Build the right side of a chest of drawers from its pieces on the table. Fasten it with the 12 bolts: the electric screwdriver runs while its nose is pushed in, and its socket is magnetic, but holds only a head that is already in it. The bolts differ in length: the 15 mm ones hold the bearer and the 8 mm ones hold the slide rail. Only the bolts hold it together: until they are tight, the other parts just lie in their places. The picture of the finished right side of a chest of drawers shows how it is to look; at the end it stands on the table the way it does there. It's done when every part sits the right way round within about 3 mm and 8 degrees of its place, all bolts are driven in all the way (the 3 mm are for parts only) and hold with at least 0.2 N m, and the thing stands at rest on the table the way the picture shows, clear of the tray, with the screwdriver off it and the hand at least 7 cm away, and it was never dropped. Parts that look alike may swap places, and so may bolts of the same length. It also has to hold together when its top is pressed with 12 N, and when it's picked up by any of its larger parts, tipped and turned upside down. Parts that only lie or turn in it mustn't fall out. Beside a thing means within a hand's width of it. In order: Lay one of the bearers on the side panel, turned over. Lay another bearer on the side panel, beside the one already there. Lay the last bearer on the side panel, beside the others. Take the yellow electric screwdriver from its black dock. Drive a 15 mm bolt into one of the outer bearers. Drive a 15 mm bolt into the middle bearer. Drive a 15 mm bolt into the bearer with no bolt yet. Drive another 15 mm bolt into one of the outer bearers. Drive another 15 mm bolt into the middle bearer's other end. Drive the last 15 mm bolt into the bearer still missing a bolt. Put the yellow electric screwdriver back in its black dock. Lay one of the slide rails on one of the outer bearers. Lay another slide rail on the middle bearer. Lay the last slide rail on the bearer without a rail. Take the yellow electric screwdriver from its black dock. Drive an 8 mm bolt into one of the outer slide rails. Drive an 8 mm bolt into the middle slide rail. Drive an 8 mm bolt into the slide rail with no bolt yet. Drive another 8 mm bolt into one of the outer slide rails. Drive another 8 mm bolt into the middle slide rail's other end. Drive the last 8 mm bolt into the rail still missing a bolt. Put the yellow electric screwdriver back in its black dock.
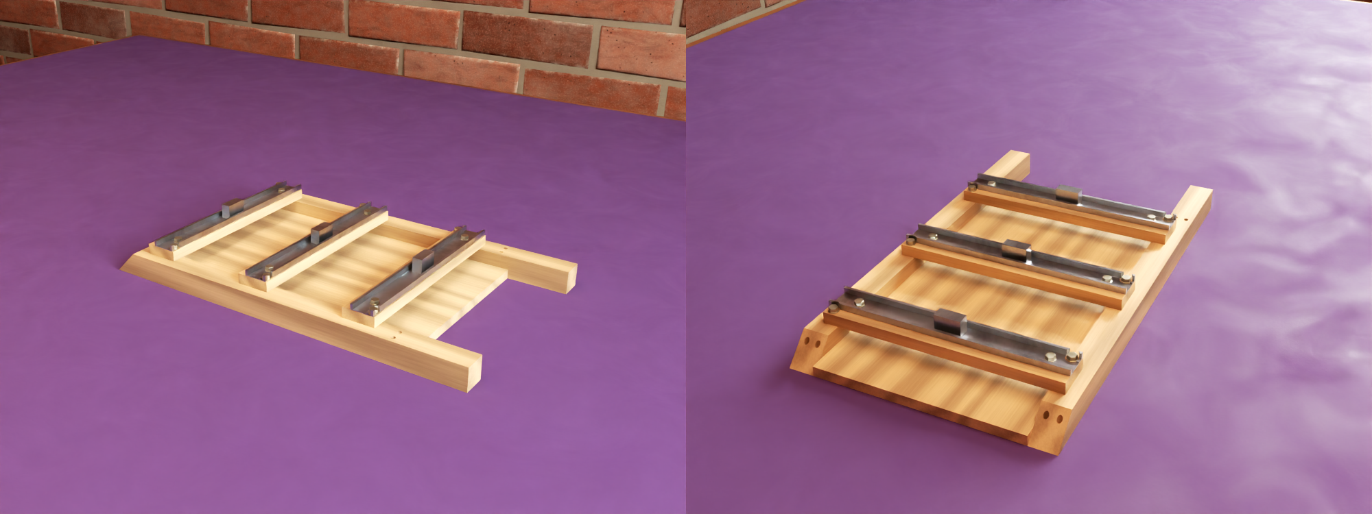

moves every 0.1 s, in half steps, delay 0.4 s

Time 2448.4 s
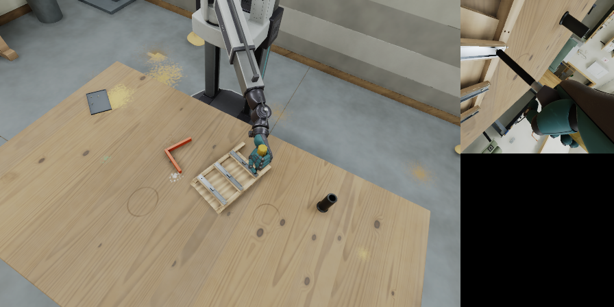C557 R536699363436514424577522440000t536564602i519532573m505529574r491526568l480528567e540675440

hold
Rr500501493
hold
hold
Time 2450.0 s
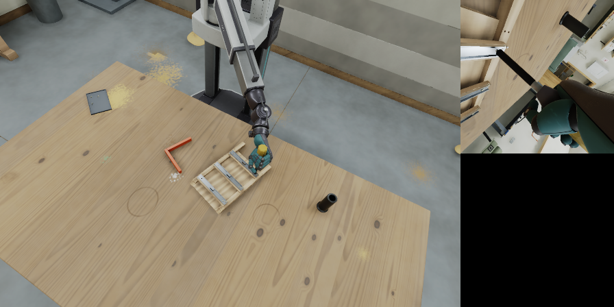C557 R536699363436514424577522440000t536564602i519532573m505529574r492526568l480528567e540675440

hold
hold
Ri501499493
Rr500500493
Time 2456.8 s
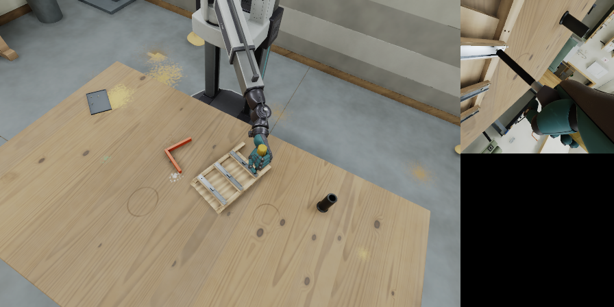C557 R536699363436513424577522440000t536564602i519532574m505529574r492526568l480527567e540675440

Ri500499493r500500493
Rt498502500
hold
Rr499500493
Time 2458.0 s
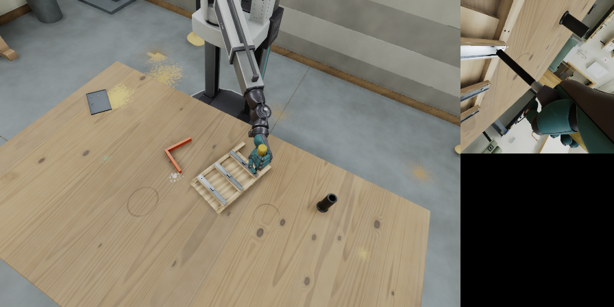C557 R536699363436513424577522440000t536564603i519532573m505529574r491526568l480528567e540675440

hold
Rr500501493
Ri501499493
hold
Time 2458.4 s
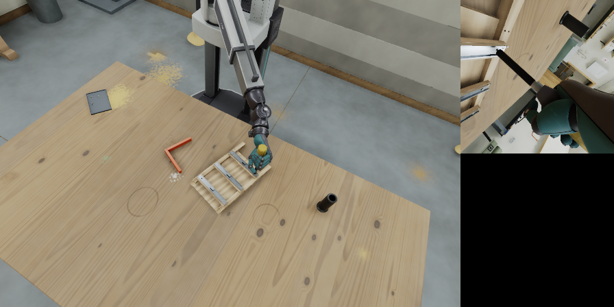C557 R536699363436513424577522440000t536564603i519531574m505529574r491526568l480527567e540675440

hold
hold
Rl503501485
hold
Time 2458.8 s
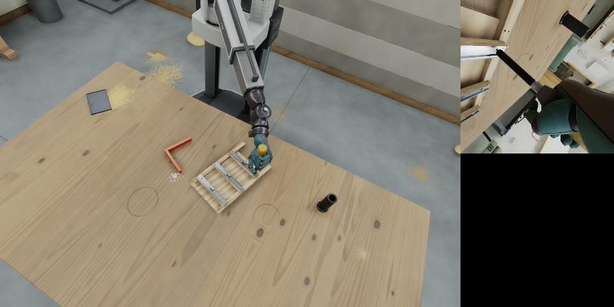C557 R536699363436513424577522440000t536564603i519531574m505529574r492526568l480527567e540675440

hold
hold
Ri502499493
hold
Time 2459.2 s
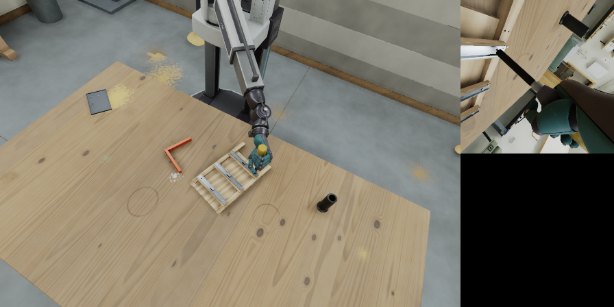C557 R536699363436513424577522440000t536564603i519531574m505529574r492526568l480528567e540675440

hold
Rr501501494
hold
hold
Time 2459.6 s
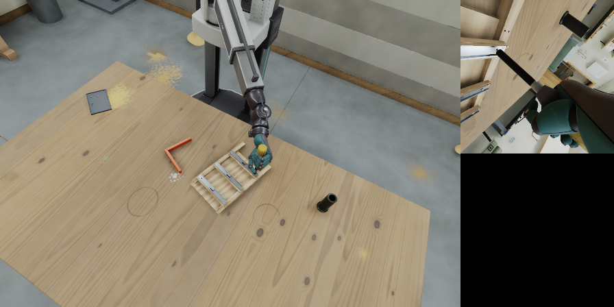C557 R536699363436513424577522440000t536564603i519531574m505529574r492526568l480528567e540675440

Ri501500493
Rr500501493l502500485
hold
Rr499500493
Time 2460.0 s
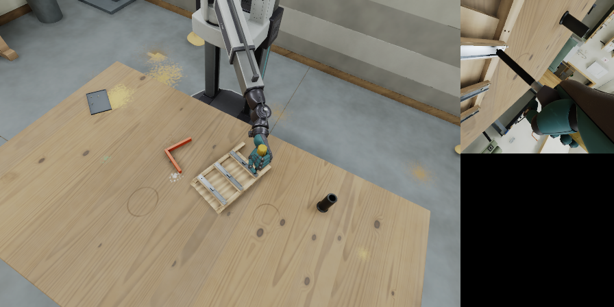C557 R536699363436513424577522440000t536564603i519531574m505529574r492526568l480528567e540675440

hold
hold
hold
Ri500499493
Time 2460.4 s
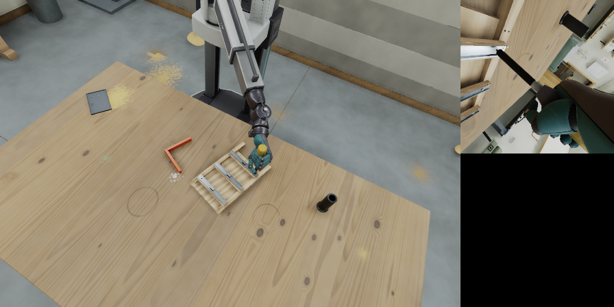C557 R536699363436513424577522440000t536564603i519532574m505529574r492526568l480528567e540675440

hold
hold
hold
hold
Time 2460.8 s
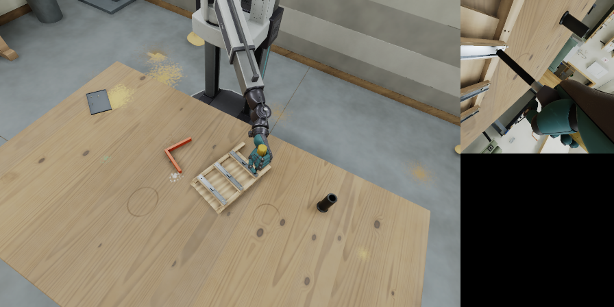C557 R536699363436513424577522440000t536564603i519532574m505529574r492526568l480528567e540675440

hold
hold
hold
Ri501499493
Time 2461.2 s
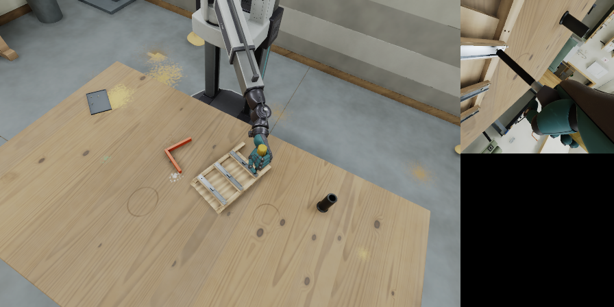C557 R536699363436513424577522440000t536564603i519532574m505529574r491526568l480528567e540675440

Rl503501485
hold
hold
hold
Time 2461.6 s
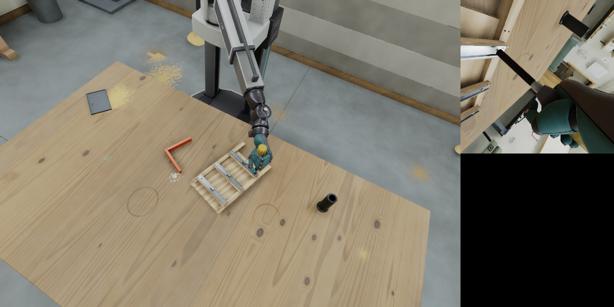C557 R536699363436513424577522440000t536564603i519532574m505529574r491526568l480528567e540675440

hold
hold
hold
hold
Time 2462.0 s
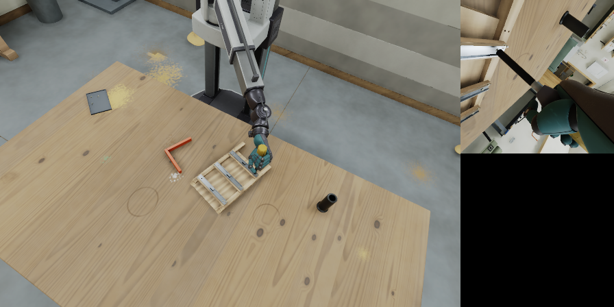C557 R536699363436513424577522440000t536564603i519532574m505529574r491526568l480528567e540675440

Rr500500494l502500485
hold
hold
hold
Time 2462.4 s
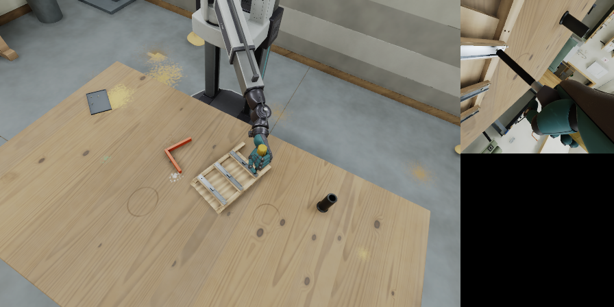C557 R536699363436513424577522440000t536564603i519532574m505529574r491526568l480528567e540675440

hold
hold
hold
Ri502498493
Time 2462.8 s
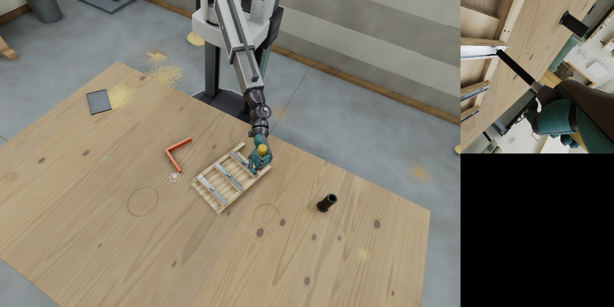C557 R536699363436513424577522440000t536564603i519532574m505529574r492526568l480527567e540675440

hold
hold
Rr501501493
hold
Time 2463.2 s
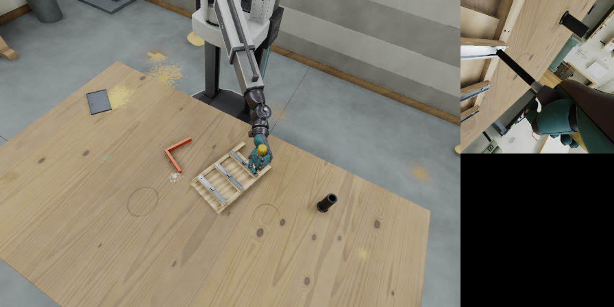C557 R536699363436513424577522440000t536564603i519532574m505529574r492526568l480527567e540675440

Rl503501485
Ri501499492
hold
Rr500500493
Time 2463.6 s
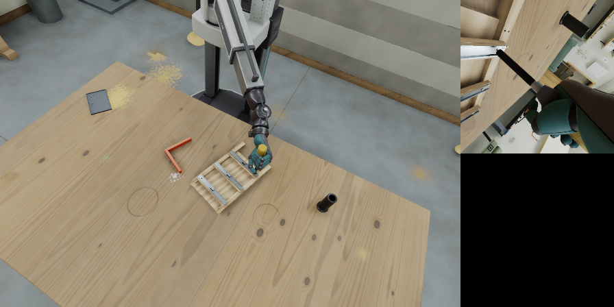C557 R536699363436513424577522440000t536564603i519531574m505529574r492526568l480527567e540675440

hold
Rr499500493
R498498500i500499492
hold
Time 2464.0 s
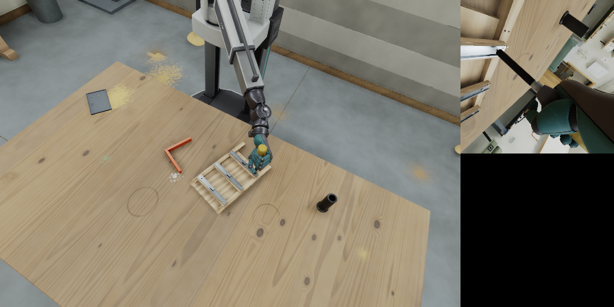C557 R536699363436513424577522440000t536564603i519531574m505529574r492526568l480528567e540675440

R498498502l502500485
hold
hold
hold
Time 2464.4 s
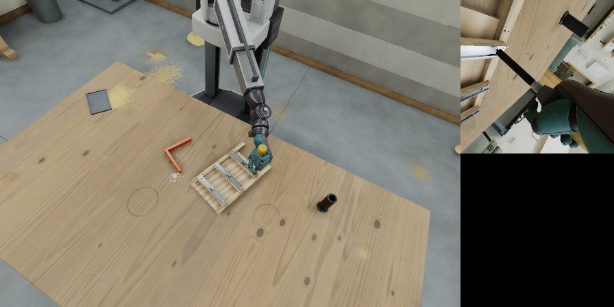C557 R536699363436513424577522440000t536564603i519531573m505529574r492526568l480528567e540675440

hold
hold
Ri501499493
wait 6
Rl503501485
Rr500501494
hold
hold
Ri502499493
hold
hold
hold
hold
hold
Rl502500485
Ri501500493
hold
Rr500500493
hold
hold
Ri500499492
hold
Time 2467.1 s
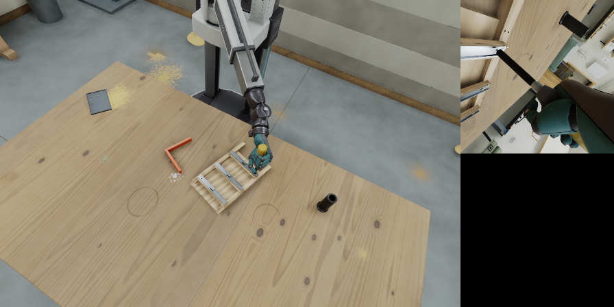C557 R536699364436513424577522440000t536564603i519532574m505529574r492526568l480528567e540675440

hold
hold
hold
hold
hold
Ri501499493
Rl503501485
hold
hold
hold
hold
hold
hold
hold
Rl502500485
hold
hold
hold
Ri502499493
hold
hold
hold
Ri501499493
hold
hold
hold
hold
Rl503501485
hold
hold
hold
Ri500499493
hold
hold
Rl502500485
Rr500501494
hold
hold
hold
hold
Ri501498493r500500494
hold
hold
hold
hold
hold
Ri501499493
Rl503501485
hold
hold
hold
hold
hold
hold
hold
Rl502500485
hold
Ri502499493
hold
hold
hold
Ri501500493
hold
hold
Rr499500493
hold
hold
hold
Rl503501485
Rr500501493
hold
Ri500499493
hold
hold
hold
hold
Rr500500494
Rl502500485
hold
hold
Ri501499493
hold
hold
hold
Rr501500493
hold
hold
hold
hold
Rl503501485
Rr500501494
hold
hold
Ri502499493
Rr499500494
hold
Rl502500485
hold
hold
Ri501498493
hold
Rr500500493
hold
hold
hold
Ri500499492
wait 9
Rr501501494
Ri501499493l503501485
hold
hold
hold
Rr500500494
hold
hold
Rr499500494
Rl502500485
hold
Ri502500493
hold
hold
hold
hold
hold
Ri501499492r500501494
hold
hold
hold
hold
hold
Rr501500493
Ri500499492
hold
Rl503501485
hold
Rr500500494
hold
hold
Ri501499493
Rr499500494l502500485
hold
hold
hold
hold
hold
hold
hold
Rr500501494
hold
hold
hold
hold
Ri502499493
Rr501500493
hold
hold
Rl503501485
Ri501499493
hold
Rr500500494
hold
hold
Rr499500494l502500485
hold
Ri500499493
hold
Rr500501494
hold
hold
hold
hold
hold
hold
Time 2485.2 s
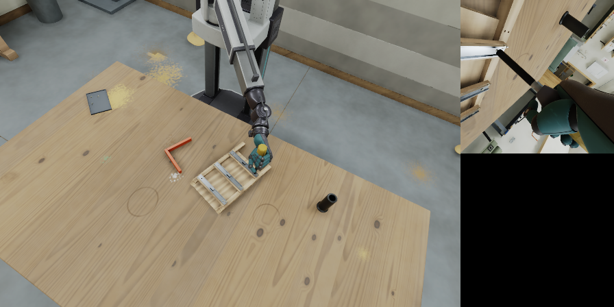C557 R536699364436513424577522440000t536564603i519531574m505529574r492526568l480528567e540675440

hold
Ri501498493
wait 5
Ri501499493
hold
hold
Rl503501485
hold
hold
hold
hold
Rr501500493
Ri502499493
Rl502500485
hold
hold
Rr500500494
Ri501500493
hold
hold
Rr499500493
hold
hold
hold
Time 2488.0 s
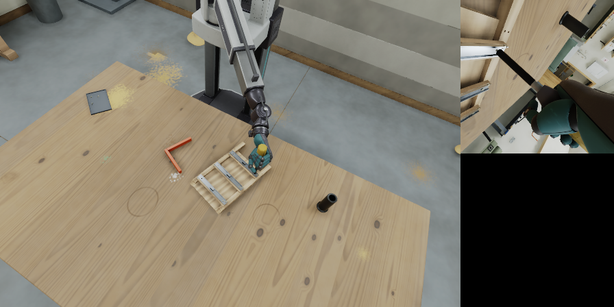C557 R536699364436513424577522440000t535564602i519532573m505529574r491526568l480528567e540675440

Ri500499493l503501485
hold
hold
Rr500501494
Rt498502498
Rt498503498
hold
Ri501499493l502500485
hold
Rt498503499
hold
Rt499502499
Rt499501499
hold
hold
Rr501500493
hold
hold
Rl503501485
hold
Rr500500494
hold
hold
Ri502499493
hold
Rr499500494l502500485
Ri501499493
hold
hold
hold
Rt497502500
hold
Rr500501494
Rt498502499i500499493
Rt499502499
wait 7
Rl503501485
Ri501499493r501500493
hold
hold
hold
hold
Rr500500494
hold
Rl502500485
hold
Rr499500494
Ri501498493
hold
hold
hold
hold
Ri501499493
Rr500501494
hold
hold
hold
hold
hold
Rr501500494
Rl503501485
hold
hold
Ri501500493
hold
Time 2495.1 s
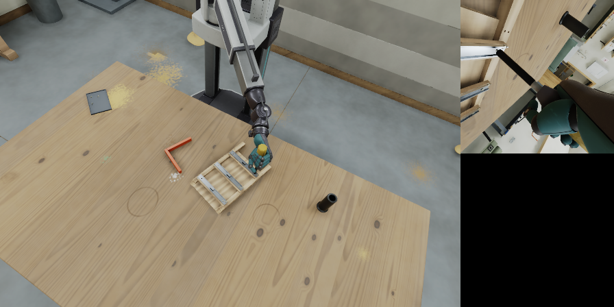C557 R536699364436513424577522440000t536564603i519531574m505529574r492526568l480528567e540675440

Rr500500493
hold
hold
Rr499501494l502500485
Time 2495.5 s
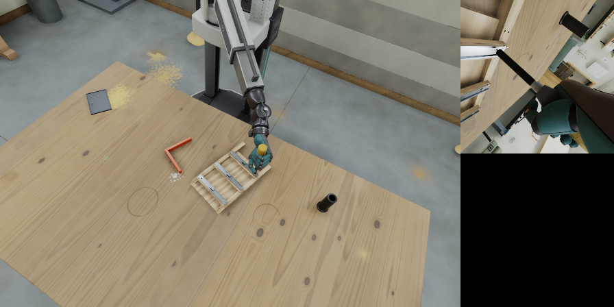C557 R536699364436513424577522440000t536564603i519531573m505529574r492526568l480528567e540675440

hold
hold
Ri501499493
hold
hold
hold
hold
hold
hold
Rr500500493
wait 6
Rr501500494
hold
hold
Rl503501485
hold
Rr500500494
R498504498
R498506498
R496508500
R496508500t498502499l502501485
Rr499500494
R498506498
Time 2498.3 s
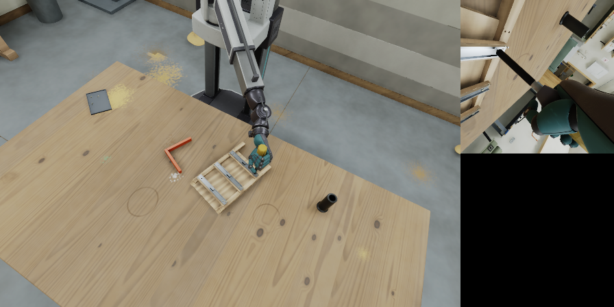C557 R536700363436514424577522440000t536564603i519532573m505529574r492526568l480528567e540675440

Rt498503498
R498506500
Rt498502499
R498506500
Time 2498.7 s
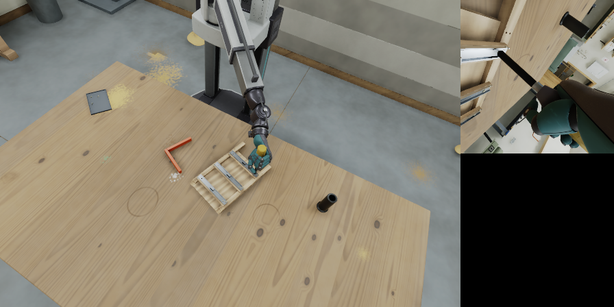C557 R536700363436514424577522440000t536564603i519532573m505529574r491526568l480528567e540676440

Rr501501494
Rt498502499
R498506500t498503499
Rt497503499
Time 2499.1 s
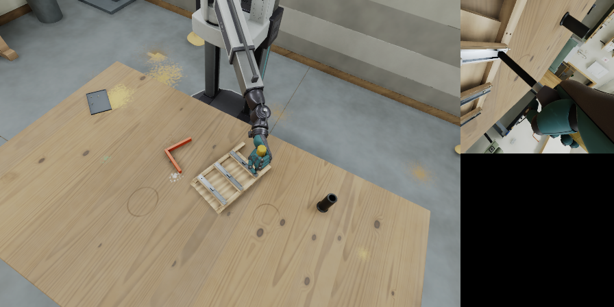C557 R536701363436515424577522440000t536564602i519532573m505529574r491526568l480528567e540676440

hold
R498506500t498502499
Rt499501499
hold
